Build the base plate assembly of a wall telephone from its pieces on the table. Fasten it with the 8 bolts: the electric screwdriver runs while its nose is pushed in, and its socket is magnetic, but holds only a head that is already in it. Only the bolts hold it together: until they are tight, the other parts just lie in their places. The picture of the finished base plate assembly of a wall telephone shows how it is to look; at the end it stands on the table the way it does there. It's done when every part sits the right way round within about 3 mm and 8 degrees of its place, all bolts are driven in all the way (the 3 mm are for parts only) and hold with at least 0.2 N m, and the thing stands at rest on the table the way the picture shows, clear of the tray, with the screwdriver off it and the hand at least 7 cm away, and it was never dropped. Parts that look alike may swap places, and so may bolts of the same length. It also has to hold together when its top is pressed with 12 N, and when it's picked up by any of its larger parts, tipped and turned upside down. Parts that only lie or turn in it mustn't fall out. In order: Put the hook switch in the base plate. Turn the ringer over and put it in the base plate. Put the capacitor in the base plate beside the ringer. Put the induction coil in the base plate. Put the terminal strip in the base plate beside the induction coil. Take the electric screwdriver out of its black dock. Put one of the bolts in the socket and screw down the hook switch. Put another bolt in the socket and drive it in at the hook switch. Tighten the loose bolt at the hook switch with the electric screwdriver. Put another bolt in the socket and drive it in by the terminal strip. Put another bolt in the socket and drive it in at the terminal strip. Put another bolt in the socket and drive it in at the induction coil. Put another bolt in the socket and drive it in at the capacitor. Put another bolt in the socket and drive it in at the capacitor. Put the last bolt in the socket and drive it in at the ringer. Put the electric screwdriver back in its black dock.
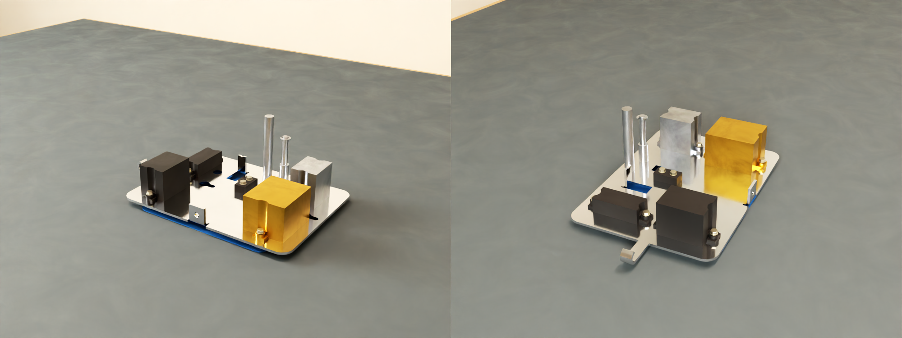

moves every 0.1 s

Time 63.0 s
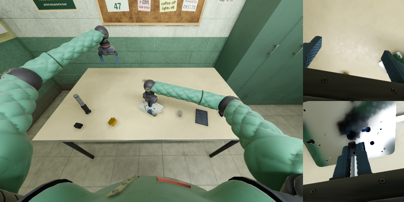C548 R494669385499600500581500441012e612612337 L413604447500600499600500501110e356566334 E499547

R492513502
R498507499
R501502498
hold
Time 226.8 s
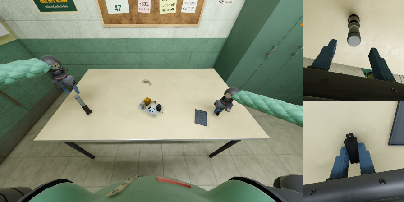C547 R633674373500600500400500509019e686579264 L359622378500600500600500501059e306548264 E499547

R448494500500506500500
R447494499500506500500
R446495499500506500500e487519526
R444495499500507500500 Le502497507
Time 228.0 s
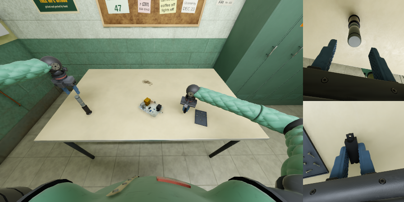C547 R564668375501600500407501537019e664604296 L359623378500600500600500501059e306548264 E499547

R446495499501506501500
R447495498500506501500
R449498497500506500500
R449496499500506500500
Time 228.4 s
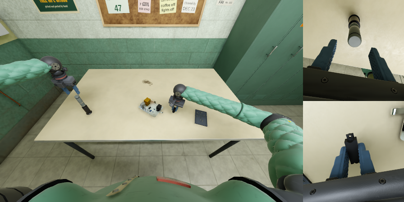C548 R542667374501600500411501545019e650612308 L359623378500600499600500501059e306548264 E499547

R447496500500507500500e459520532
R448496500500507500500
R448495501501506500500
R449494501501506501500
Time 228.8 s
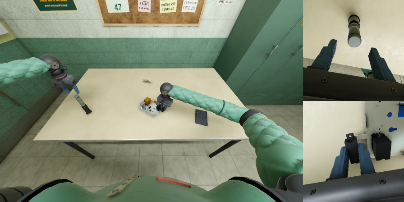C548 R522665375501600500415501553019e633619320 L360622378500600500600500501059e306548263 E499547

R456499500501505501500
R466507500500504501500e466511516
R479514500500503500500 Le502496508
R491518499e487509502
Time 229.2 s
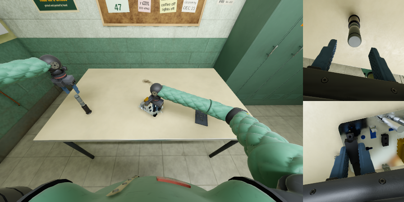C548 R506666375501600500419500559019e621623325 L360622378500600500600500501059e307548263 E499547

R498518497 Le502497508
R502514497e496510498
R502504500 Le502497508
Re496505502
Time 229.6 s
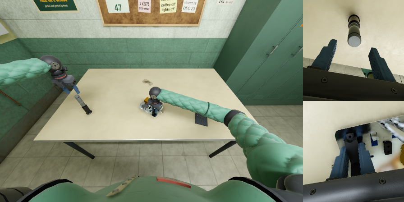C548 R504675375501600500419501559019e620626324 L360623378500600499600500501059e307549263 E499547

Le502496508
Re496505503
Le502496508
R501501498e496506503
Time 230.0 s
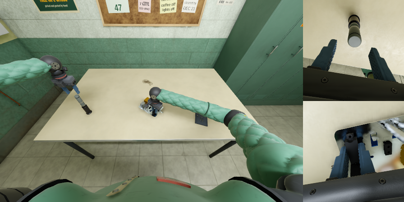C548 R504675375501600500419501559019e620626324 L360623378500600499600500501059e307549263 E499547

Le502495508
Re496506503
Le502494508
Re496506502
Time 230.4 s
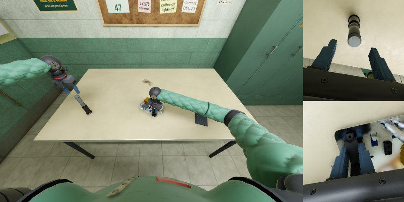C548 R504675375501600500419501559019e620626324 L360623378500600499600500501059e307549263 E499547

Le502495508
Re496505503
Le502495508
Re496506503
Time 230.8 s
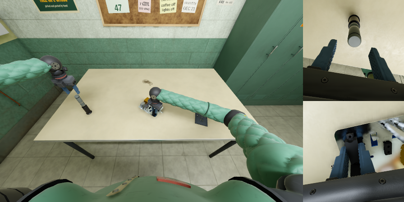C548 R504675375501600500419501559019e620626324 L360623378500600499600500501059e307549263 E499547

Le502495508
Re496506503
Le502495508
Re496506503
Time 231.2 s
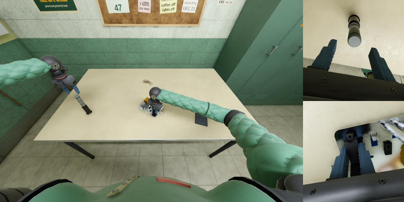C548 R504675375501600500419501559019e620626324 L360623378500600499600500501059e307549263 E499547

Le502495508
Re496506503
Le502495508
Re496506503
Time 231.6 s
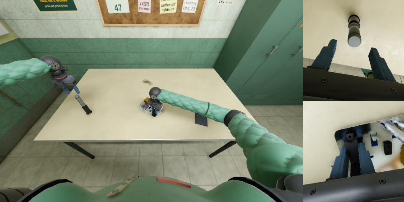C547 R504674375501600500419500559019e620626324 L360623378500600500600500501059e307549263 E499547

Le502494508
Re496506503
Le502495508
Re496506503
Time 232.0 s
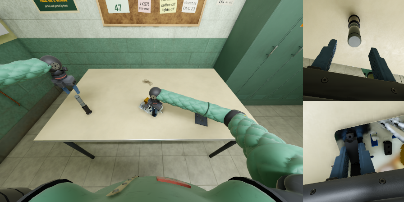C548 R504675375501600500419501559019e620626324 L360623378500600499600500501059e307549263 E499547

Le502495508
hold
hold
hold
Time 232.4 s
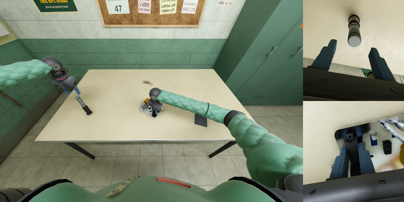C548 R504676375501600500419500559019e620627323 L360624378500600500600500501059e307550264 E499547

hold
hold
hold
hold
hold
L501498499
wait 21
R501499499
R502500500
R503501500
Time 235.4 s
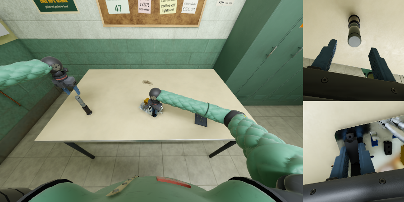C548 R504676375501600500419500559019e620627323 L360624378500600500600500501059e307550264 E499547

R503502500
R502503500
R502503500
hold
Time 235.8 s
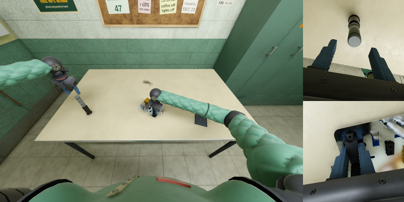C548 R505678375501600500419500559019e621627323 L360624378500600500600500501059e307550264 E499547

R501501499
hold
R500501498
R500501499
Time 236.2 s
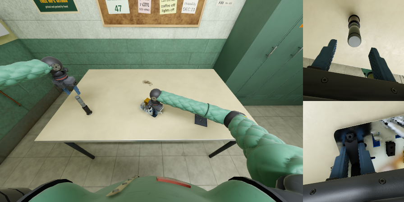C548 R505679375501600500419500559019e621627323 L360624378500600500600500501059e307550264 E499547

R501501499
hold
R501501500
R501500500
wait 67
R501499500
R501498500500500500515
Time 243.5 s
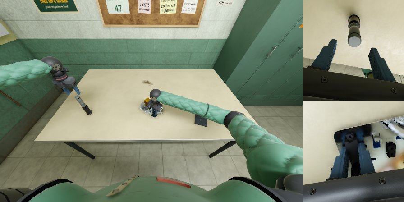C547 R505679375501600500419500559019e620628323 L360624378500600500600500501059e307550264 E499547

R501498500500500500511
hold
hold
hold
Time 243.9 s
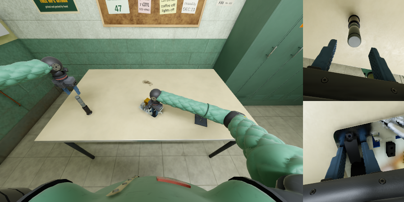C548 R505679375501600500419501559030e620628323 L360624378500600500600500501059e307550264 E499547

hold
R501498499
R501495499
R502491498
R503485498500499500500
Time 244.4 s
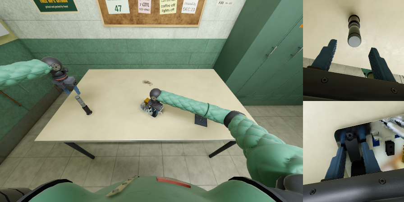C548 R505677375501600500419501559030e621627323 L360624378500600500600500501059e307550264 E499547

R508480497500497500500
R517479496500493500500
R529481495500489500480
R540485494500484500500e533479491
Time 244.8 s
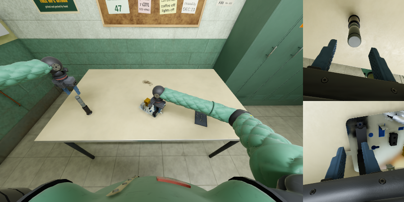C548 R512670374501600500414501551030e627623322 L360624378500600500600500501059e307550263 E499547

R548488494500481500500
R551488493500480500500
R549488492499480500500
R551488492500479500500
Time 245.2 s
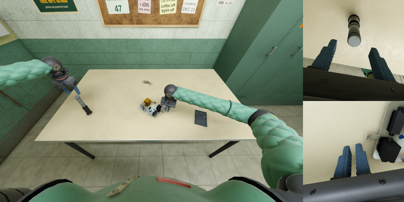C548 R531665371501600501403501525010e645613314 L360624378500600500600500501059e306550264 E499547

R550489491500479500500e537474478
R547488489499480500500
R546487490499480500500
R548486492500479500500
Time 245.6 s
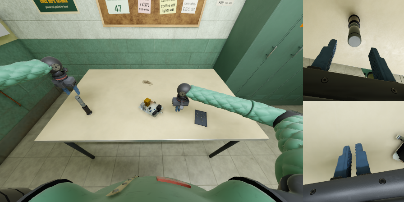C548 R551660367500600501400500495010e661601303 L359624378500600500600500501059e306550264 E499547

R550486494500480500500
R551487493499480500500
R552489492499480500500e526472471
R552489493500479500500
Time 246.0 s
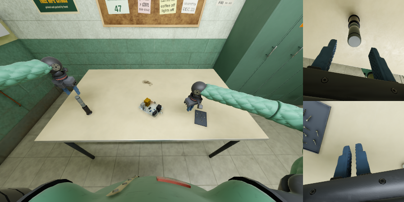C547 R572655365500600500406500465010e674589289 L359624378500600500600500501059e306550264 E499547

R550488494500480500500
R550487492500480500500
R550486492500480500500
R545489492500482500500
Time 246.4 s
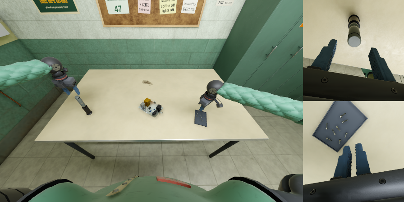C547 R593650362500600501421500439010e683578274 L359624378500600500600500501059e306550264 E499547

R538492494500485500500
R527495496500489500500
R515496498500494500500
R506498499500497499500
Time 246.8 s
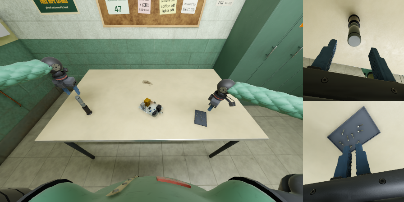C547 R605648361499600501432500427010e687572266 L359624379500600500600500501059e306550265 E499547

hold
R500499499500500500500
hold
hold
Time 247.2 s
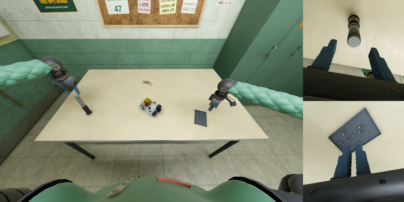C547 R605648361500600501433500426010e687572265 L359624378500600499600500501059e306550264 E499547

hold
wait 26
L500499499500500500488
L501501499
L501503500
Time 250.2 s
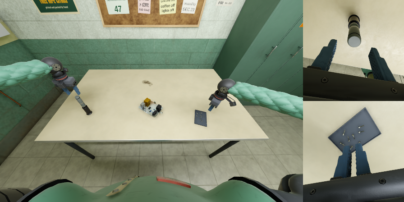C547 R605648361500600501433500426010e687572266 L359625378500600499600500501051e306550264 E499547

L502508500
L502513499
L501517498
L499520498
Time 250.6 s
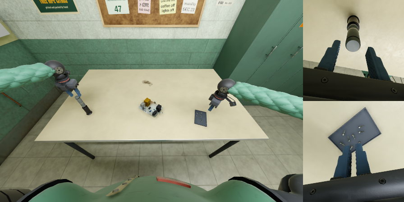C547 R605648361500600501433500426010e687572265 L360630378500600499600500501047e306551265 E499547

L500521499
L501522499
L501522499
L500523499
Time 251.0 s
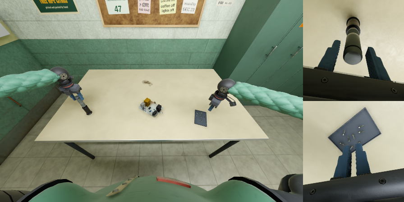C547 R605648361500600501433500426010e687572265 L360640378500600499600500501047e307553267 E499547

L499522499
L499520499e503502511
Re498501506 L500515499
L500508500
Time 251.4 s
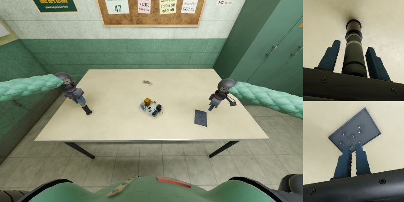C547 R605648360500600501433500426010e687571266 L359649378500600499600500501047e307554269 E499547

hold
L501500499
L501499499500500500460
L500499499500500500460
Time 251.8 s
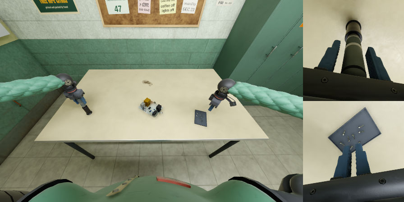C547 R605648360500600501433500426010e687571266 L359650379500600499600500501047e307554270 E499547

L500498499500500500460
L500498499500500500465
hold
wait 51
R500503501500498500500
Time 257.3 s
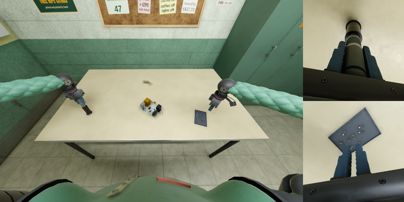C547 R605648360500600501433500426010e687571266 L359650379501600499600500501030e307554270 E499547

R500508504500495500500
R498517511500488500500
R497526517500482500500
R497534522500478500500
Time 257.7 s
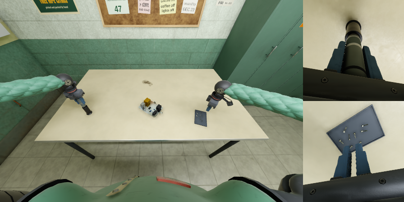C547 R605655365500600500445500416010e685575270 L359650379501600499600499501030e307554270 E499547

R499537523501476501500
R499535522501477501500
R500532520501478500500
R500521514501485500500
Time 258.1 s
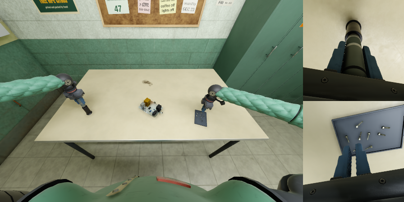C547 R604671375498600500476500403010e680583278 L359650378500600499600500501030e307554269 E499547

R500512507501491500500
R499505503
hold
hold
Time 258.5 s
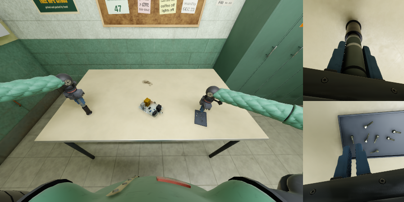C547 R604674377498600501484501401010e679585280 L359650378501600499600500501030e307554269 E499547

hold
R501499499500499500500
hold
R500498499500500500500
R500498500
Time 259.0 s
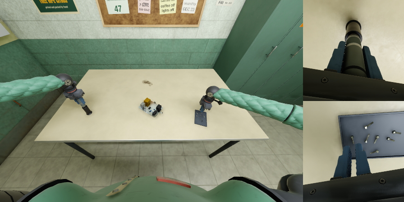C547 R604674377498600501485501401010e679585280 L359650378501600499600499501030e307554269 E499547

hold
hold
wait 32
R500500499
R500502499
